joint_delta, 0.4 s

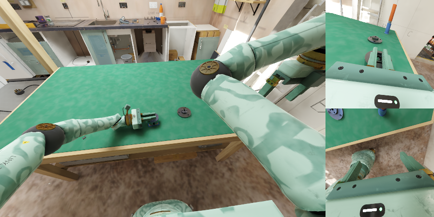R joints 98 -23 65 115 21 147 27, 395 -412 307, 0 0 -100, 0 -100 0, 110. L joints 74 19 -116 52 -131 -64 57, 563 2 54, 13 -99 -6, -99 -13 0, 15. Torso joints 280. Base. Camera 168 -8 553, 67 -7 -74, -11 -99 0

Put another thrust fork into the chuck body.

R499500500500500500500500 L508493474497533491491515 B500500500
